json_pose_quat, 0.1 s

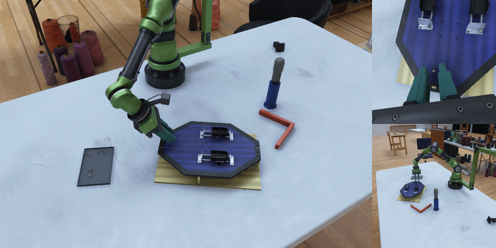R 383 -177 76, 17 55 -82, 96 -29 0, 20. Camera 1015 -469 768, -64 36 -68, 49 87 -1
{"arm": {"position": [0.383, -0.177, 0.076], "rotation": [0.180, -0.766, -0.567, -0.242], "gripper": 0.020}}

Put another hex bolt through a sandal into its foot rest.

{"arm": {"position": [0.383, -0.178, 0.077], "rotation": [0.272, -0.716, -0.530, -0.365]}}
